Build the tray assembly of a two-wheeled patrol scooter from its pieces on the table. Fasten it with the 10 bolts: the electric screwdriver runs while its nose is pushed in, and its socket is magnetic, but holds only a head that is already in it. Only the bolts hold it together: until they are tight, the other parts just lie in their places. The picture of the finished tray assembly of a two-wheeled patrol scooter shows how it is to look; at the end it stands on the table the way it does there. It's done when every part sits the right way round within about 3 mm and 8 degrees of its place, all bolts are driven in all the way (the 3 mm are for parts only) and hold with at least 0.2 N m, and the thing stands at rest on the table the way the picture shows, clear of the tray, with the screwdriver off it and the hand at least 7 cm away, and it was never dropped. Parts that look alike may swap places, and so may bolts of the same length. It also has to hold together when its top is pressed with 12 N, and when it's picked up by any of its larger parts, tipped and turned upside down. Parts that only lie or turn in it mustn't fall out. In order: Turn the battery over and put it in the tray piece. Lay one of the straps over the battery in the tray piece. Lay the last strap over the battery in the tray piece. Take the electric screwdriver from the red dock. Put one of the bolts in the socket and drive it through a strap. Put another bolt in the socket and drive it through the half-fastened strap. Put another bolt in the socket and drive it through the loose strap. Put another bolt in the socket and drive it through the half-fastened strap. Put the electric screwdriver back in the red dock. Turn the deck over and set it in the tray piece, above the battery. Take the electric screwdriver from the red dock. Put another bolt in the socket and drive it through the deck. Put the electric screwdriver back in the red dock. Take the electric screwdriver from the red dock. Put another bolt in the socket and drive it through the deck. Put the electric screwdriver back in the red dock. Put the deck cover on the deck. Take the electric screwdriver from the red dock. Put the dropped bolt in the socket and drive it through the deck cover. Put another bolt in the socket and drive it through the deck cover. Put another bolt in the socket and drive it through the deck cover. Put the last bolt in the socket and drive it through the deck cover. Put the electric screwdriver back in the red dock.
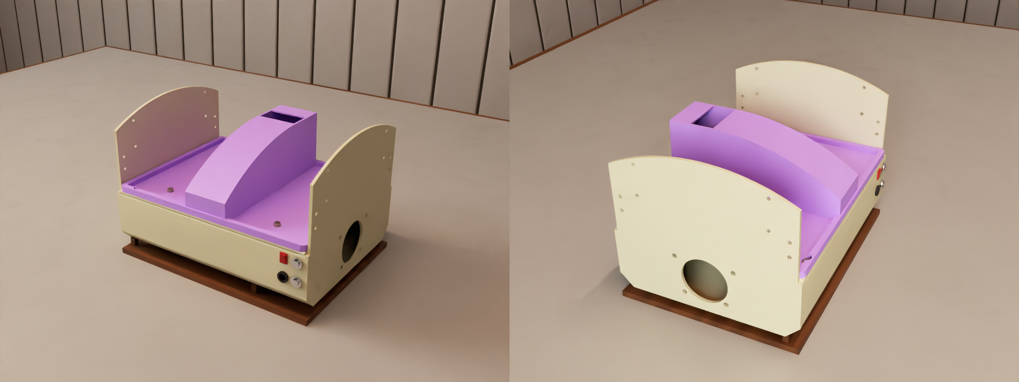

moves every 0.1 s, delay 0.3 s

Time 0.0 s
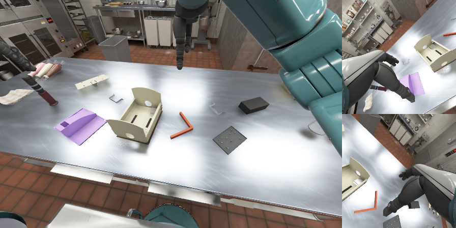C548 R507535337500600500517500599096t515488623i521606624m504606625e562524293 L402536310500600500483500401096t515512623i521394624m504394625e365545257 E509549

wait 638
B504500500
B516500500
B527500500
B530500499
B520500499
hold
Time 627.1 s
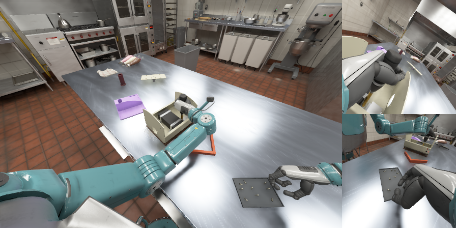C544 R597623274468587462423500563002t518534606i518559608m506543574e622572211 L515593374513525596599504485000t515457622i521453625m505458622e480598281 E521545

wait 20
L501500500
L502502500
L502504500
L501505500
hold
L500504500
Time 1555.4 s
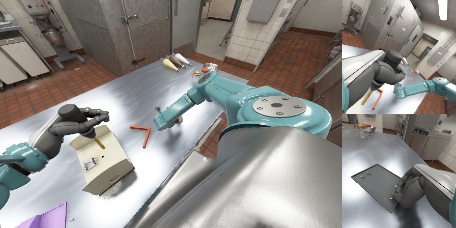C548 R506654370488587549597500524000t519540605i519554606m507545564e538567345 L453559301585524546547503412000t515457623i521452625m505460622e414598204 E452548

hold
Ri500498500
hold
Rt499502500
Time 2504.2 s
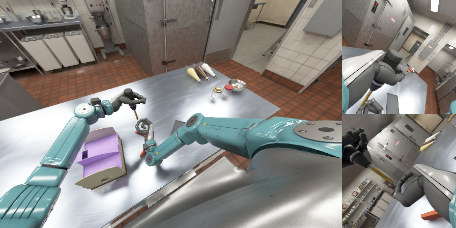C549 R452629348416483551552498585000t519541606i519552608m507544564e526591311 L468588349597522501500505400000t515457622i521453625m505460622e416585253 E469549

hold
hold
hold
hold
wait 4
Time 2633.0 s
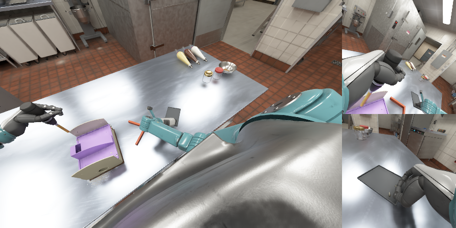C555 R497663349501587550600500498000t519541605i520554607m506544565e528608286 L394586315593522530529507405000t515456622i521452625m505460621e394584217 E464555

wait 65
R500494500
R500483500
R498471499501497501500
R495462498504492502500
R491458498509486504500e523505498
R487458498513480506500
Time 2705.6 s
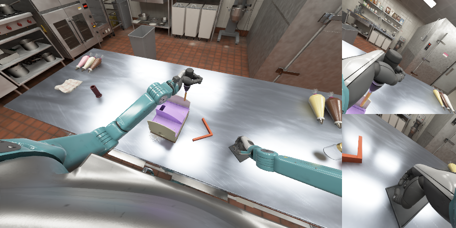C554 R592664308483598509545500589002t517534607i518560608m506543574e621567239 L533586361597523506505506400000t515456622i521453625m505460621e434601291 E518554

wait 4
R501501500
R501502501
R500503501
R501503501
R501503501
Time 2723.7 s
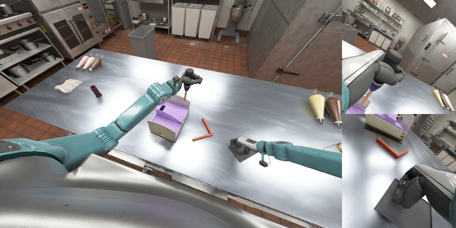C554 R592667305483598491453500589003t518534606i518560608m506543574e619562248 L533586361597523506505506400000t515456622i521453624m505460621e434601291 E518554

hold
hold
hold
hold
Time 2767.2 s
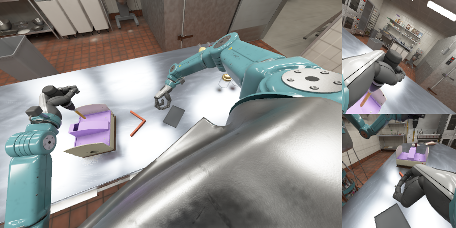C558 R487633339510571430402496481000t519540606i519553608m507544565e548557346 L405582329544523587589506454000t515456622i521452625m505461621e415600208 E458559

R472469503479516500500 L529479517500514500500
R467479504479516502500 L535475520500516500500
R459489503479517504500 L538473520500518500500
R453496502480517506500 L540472519500519500500
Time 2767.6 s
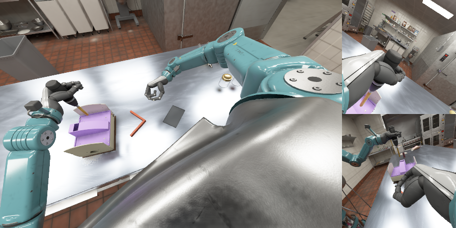C558 R476614340492546412400497507000t519540606i519553608m507544565e549554347 L411578332552523582583506445000t515456622i521453625m505461621e412597211 E458559

R450501501481517507500 L540473518500518500500e483469528
R449502501481517507500 L540474519500518500500
R450504500481517507500 L539476520500518500500
R457508499483516507500 L535478519500516500500
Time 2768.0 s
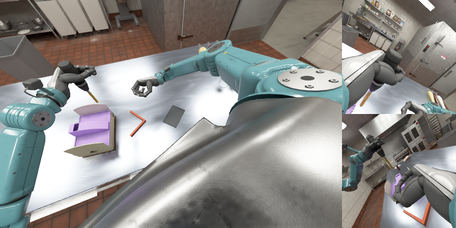C558 R456609341468517407405496532000t519540606i519553607m507544565e543562345 L429567340572522566566506426000t515456622i521453625m505461621e405588221 E458559

R475515499487513506500 L526481516500513500500
R491517499492509505500 L517486511500509500500
R498511499 L509493505
hold
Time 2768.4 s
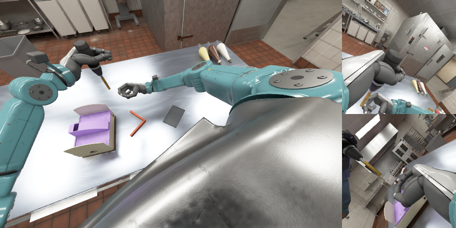C558 R437610341448488416415498553000t519540606i519553607m507544565e530575337 L445558347586521547547506412000t515456622i521453625m505461621e402575234 E458559

R500500499500501500500
hold
hold
R500500500 L500499500500500501500
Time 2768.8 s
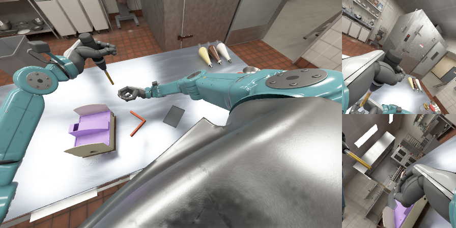C558 R435613341443483419418498558000t519540606i519553607m507544565e525581332 L449555349588521542541506409000t515456622i521453625m505461621e403571239 E458559

hold
E503498
E521490
E552477
E582463
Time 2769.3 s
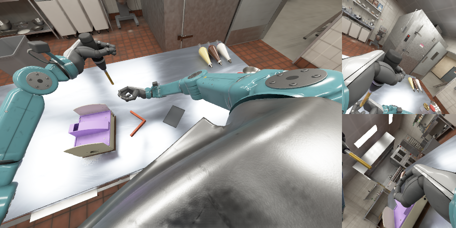C558 R435613341443483420419498558000t519540606i519553607m507544565e526581332 L449555349588521542541506409000t515456622i521453625m505461621e403571239 E458559

E598455
E593457
E568469
hold
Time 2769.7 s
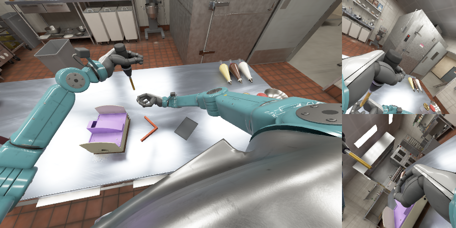C552 R462615352426483435435498576000t519540606i519553607m507544565e549583321 L477557356596521520519506402000t515456622i521453625m505461621e407573260 E472553

hold
hold
hold
hold
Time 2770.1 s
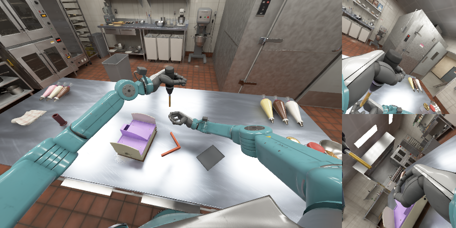C545 R497618355411483459459498591000t519540606i519553607m507544565e572585302 L513559356597521492491506401000t515456622i521453625m505461621e419575283 E488545

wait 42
Rt500502499 L500503500500502501500
L500508499500506501500
L500513498500508501500
L501515497500510501500
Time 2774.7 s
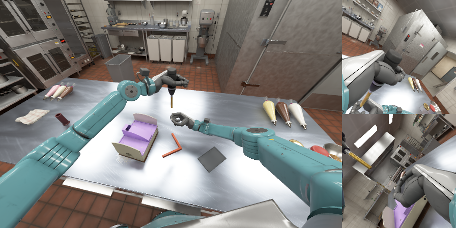C545 R499618355410483460460498591000t519540606i519553607m507544565e572585301 L514560355597521491489506401000t515456622i521453625m505461621e419576284 E489545

L501516496500511501500
L500517496500511501500
L500517496500511501500
L500516497500511501500
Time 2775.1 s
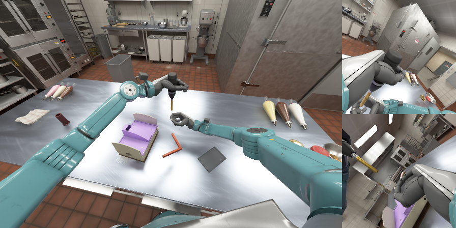C545 R499618355410483460460498591000t519540606i519553607m507544565e572585301 L514565354595521479477506403000t515456622i521453625m505461621e422577283 E489545

L501515497500510500500
L501512498500508500500
L500508498500506501500
hold
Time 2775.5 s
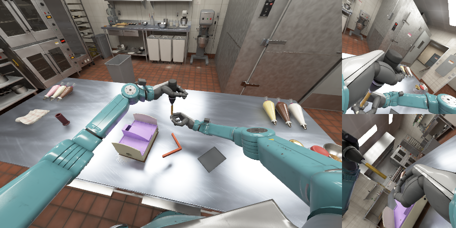C545 R499618355410483460460498591000t519540606i519553607m507544565e572585301 L514573352591521464462506408000t515456622i521453625m505461621e428579284 E489545

L500500500
hold
hold
hold
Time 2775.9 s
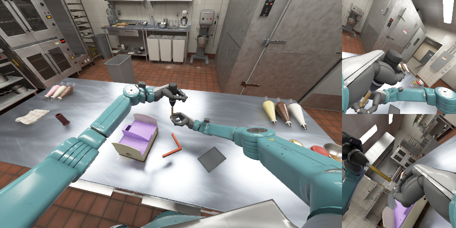C545 R499618355410483460460498591000t519540606i519553607m507544565e572585301 L514576351588521457455506411000t515456622i521453625m505461621e432578285 E489545

hold
hold
hold
hold
L500500500501500500500
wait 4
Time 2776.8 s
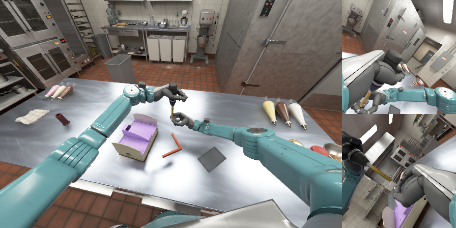C545 R499618355410483460459498591000t519540606i519553607m507544565e572585301 L514576351588521457455506411000t515456622i521453625m505461621e432578285 E489545

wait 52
L499499499
L497501497500502501500
L496502495500503501500
L497502496501503500500
L498503497
L499504499500501501500
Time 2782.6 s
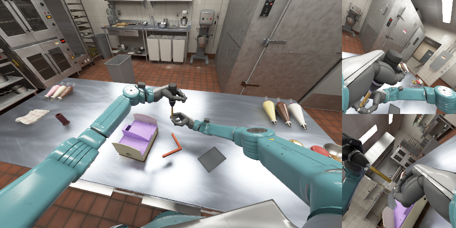C545 R499618355410483460459498591000t519540606i519553607m507544565e572585301 L513576350587521456454506412000t515456622i521453625m505461621e432578285 E489545

L500504500
L500503500
hold
hold
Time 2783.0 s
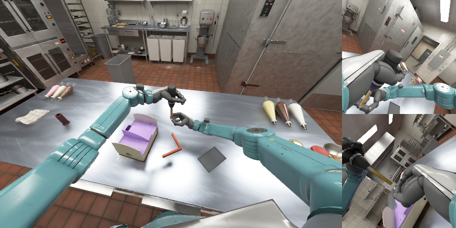C545 R499618355410483460459498591000t519540606i519553607m507544565e572585301 L512578349586521454452506413000t515456622i521453625m505461621e432578284 E489545

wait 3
L500500499
hold
hold
L501500500
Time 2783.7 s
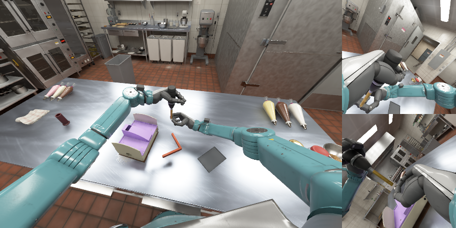C545 R499618355410483460460498591000t519540606i519553607m507544565e572585301 L512579349586521454452506413000t515456622i521453625m505461621e432578284 E489545

L501500501
hold
L500499501
L499499501
hold
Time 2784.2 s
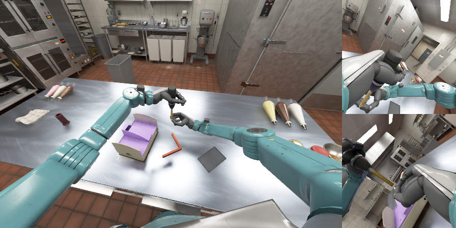C545 R499618355410483460460498591000t519540606i519553607m507544565e572585301 L513579349586521454452506413000t515456622i521453625m505461621e432579284 E489545

L499500500
L499500499
L499500498
hold
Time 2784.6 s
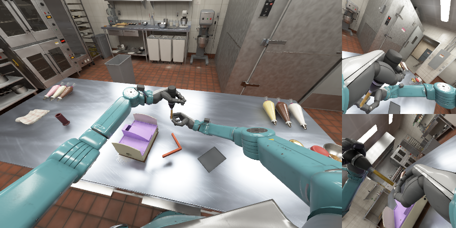C545 R499618355410483460459498591000t519540606i519553607m507544565e572585301 L513579350586521454452506413000t515456622i521453624m505461621e432578285 E489545

L501500499
L502499500
L502499501
L500499502
